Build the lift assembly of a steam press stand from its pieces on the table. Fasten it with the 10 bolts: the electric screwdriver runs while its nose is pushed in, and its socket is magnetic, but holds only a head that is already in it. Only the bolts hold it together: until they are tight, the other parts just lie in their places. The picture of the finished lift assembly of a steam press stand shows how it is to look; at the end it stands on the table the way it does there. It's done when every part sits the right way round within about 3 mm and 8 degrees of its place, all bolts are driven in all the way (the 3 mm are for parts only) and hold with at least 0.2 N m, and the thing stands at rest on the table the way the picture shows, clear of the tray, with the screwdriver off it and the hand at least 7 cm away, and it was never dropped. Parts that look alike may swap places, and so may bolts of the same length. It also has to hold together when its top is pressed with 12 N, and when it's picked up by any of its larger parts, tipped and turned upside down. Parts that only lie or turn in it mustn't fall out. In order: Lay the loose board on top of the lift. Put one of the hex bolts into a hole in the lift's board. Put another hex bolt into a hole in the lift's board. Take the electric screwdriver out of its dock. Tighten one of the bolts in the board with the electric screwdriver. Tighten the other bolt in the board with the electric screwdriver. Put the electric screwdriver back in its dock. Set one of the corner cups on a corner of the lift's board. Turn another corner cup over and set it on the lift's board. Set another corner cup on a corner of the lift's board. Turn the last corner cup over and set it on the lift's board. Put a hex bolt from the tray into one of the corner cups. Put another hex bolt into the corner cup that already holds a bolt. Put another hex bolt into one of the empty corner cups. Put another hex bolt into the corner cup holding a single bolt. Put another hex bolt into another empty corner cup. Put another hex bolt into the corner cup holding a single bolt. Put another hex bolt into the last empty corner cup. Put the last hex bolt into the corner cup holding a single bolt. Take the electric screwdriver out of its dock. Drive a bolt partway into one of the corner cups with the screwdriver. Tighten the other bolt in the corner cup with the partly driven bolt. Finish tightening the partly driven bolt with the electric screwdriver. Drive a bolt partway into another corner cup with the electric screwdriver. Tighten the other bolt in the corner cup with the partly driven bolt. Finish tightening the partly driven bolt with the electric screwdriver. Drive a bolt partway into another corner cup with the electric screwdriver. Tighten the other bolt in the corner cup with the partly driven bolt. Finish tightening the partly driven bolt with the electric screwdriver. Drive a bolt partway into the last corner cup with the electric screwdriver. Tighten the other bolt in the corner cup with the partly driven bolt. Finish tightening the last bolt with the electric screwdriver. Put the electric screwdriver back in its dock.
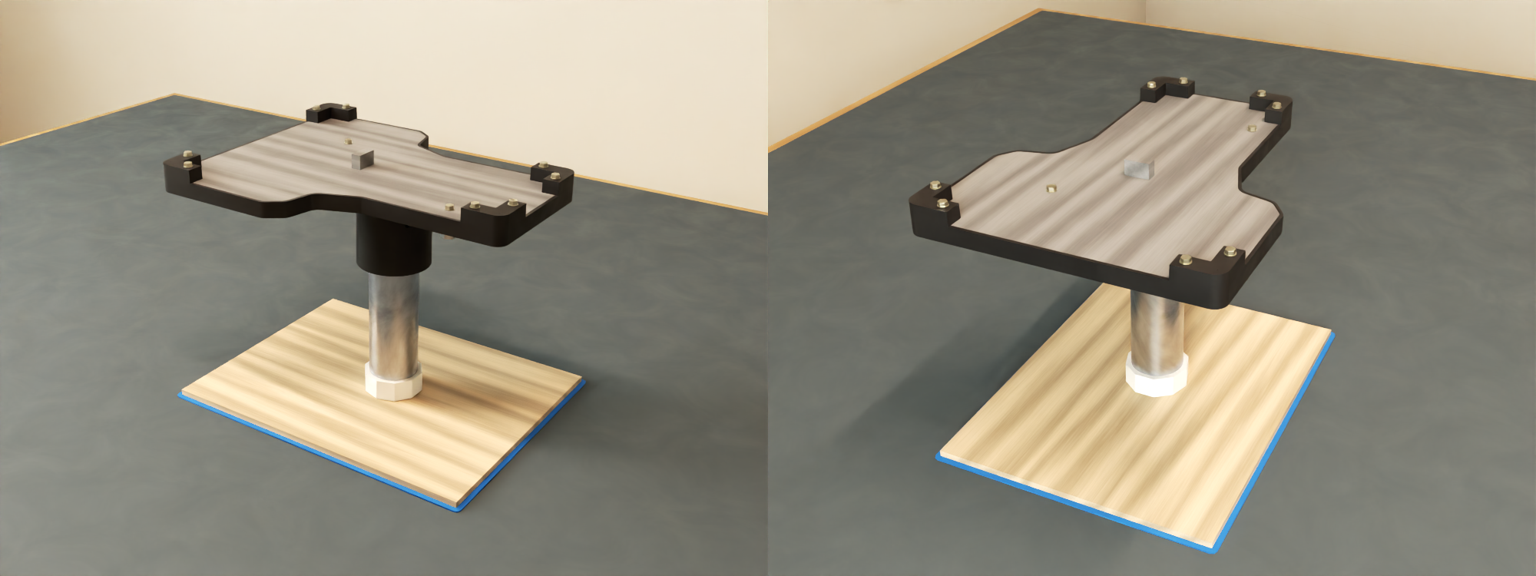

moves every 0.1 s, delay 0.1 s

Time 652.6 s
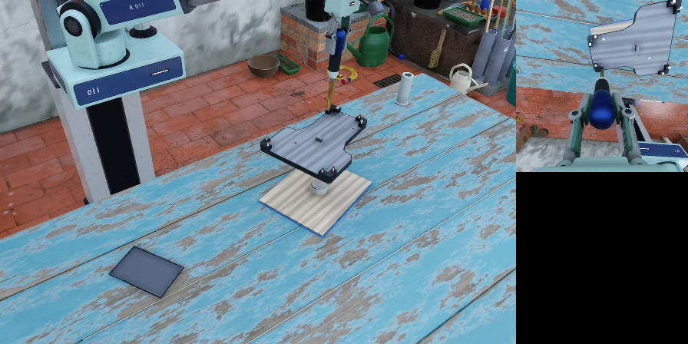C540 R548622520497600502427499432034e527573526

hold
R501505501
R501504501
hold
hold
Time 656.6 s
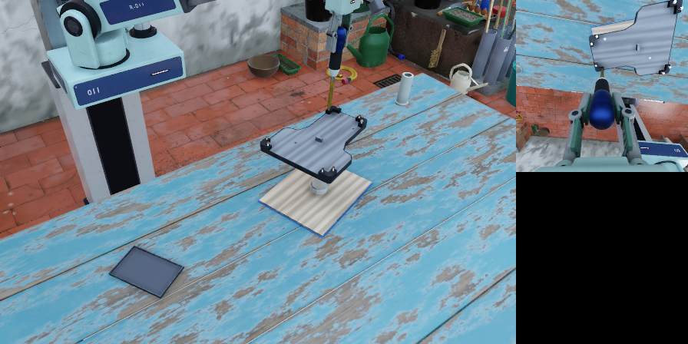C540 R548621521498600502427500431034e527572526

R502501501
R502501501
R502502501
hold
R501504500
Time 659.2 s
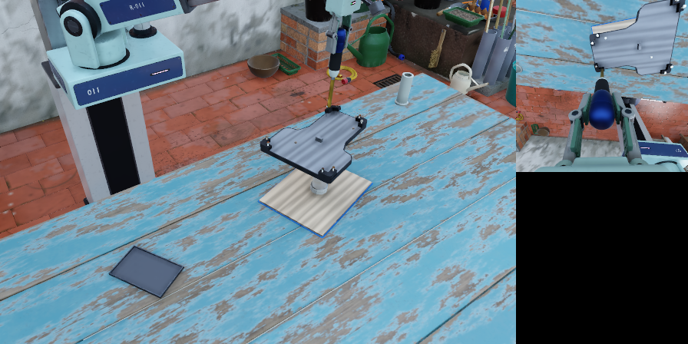C540 R549622521497600503427500431034e527573526

R502504499
R502505499
hold
hold
R501500500500500499500
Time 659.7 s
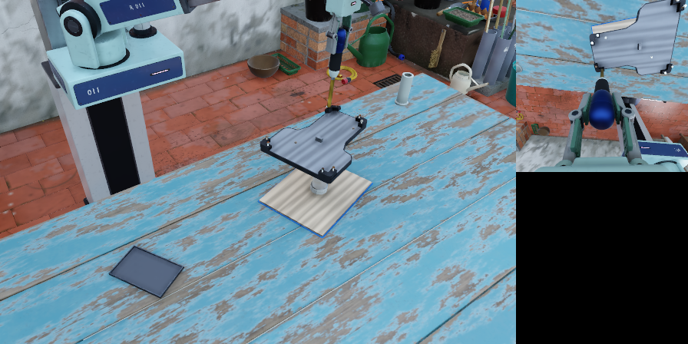C540 R549622521497600503427500431034e527573526

hold
hold
hold
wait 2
R501502499
R502500499
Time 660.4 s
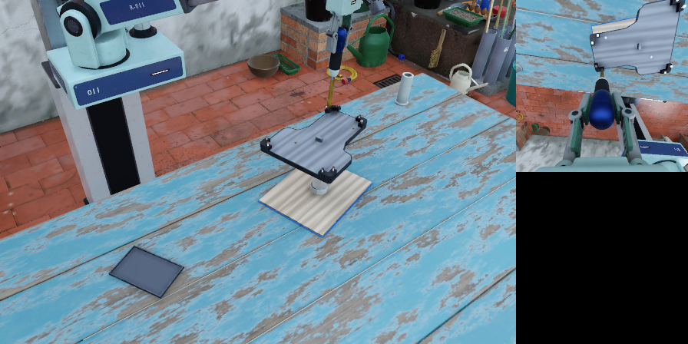C540 R549622521497600503427500431034e527572526

R502497499
R502495499499500498500
R501493500
R500493499
R501494498
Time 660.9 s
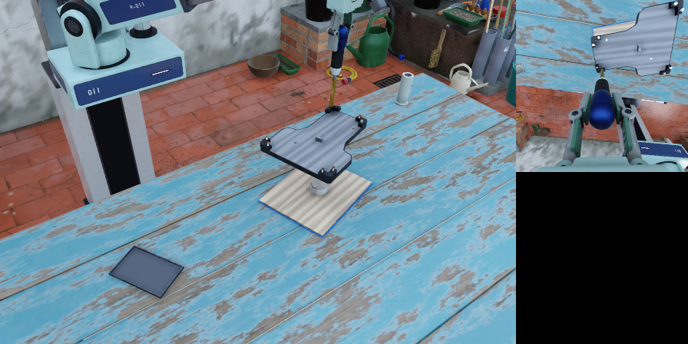C540 R549620521499600503427501431034e527571526

R503496495
R504497494
R503498494
hold
R500499498
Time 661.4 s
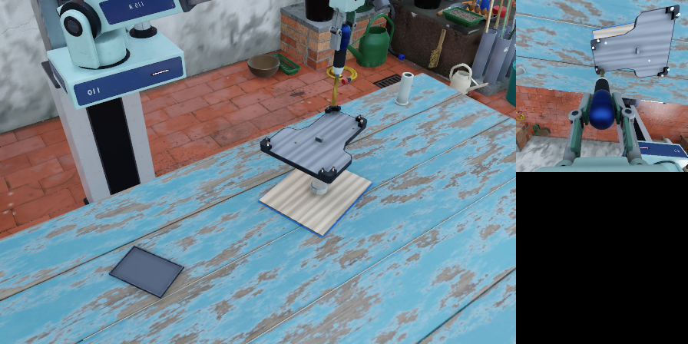C540 R551619519498600503427501431034e528570524

hold
hold
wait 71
R498499503
R496498506
R493498510
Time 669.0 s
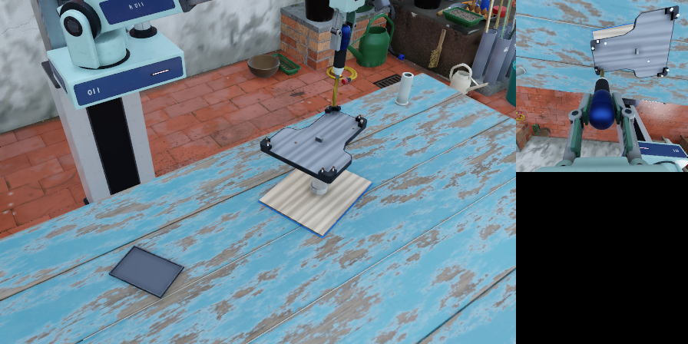C540 R550619519498600503427501431034e528570524

R492499512
R491500513
R492500513
R494502510
R496504507
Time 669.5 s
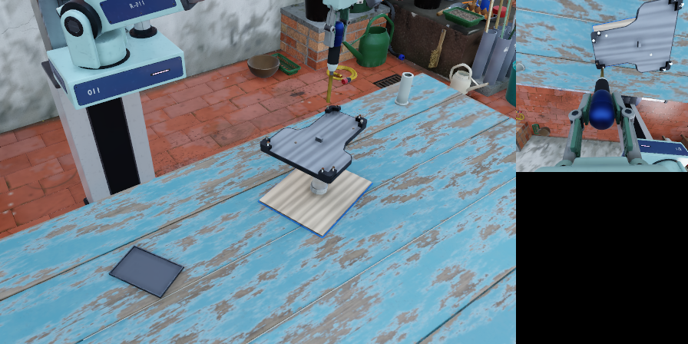C540 R547619524499600503427501432034e525570528

R498508503
R499509501
R499510499
R499509499
R500508499
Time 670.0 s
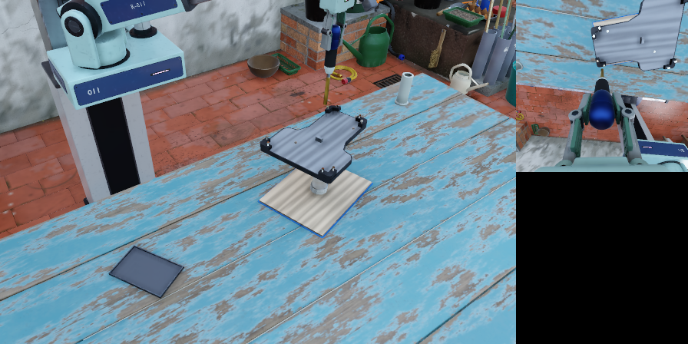C540 R546622526499600503427501431034e523573530

R501506500
R502503499
R502501499
hold
R501500499
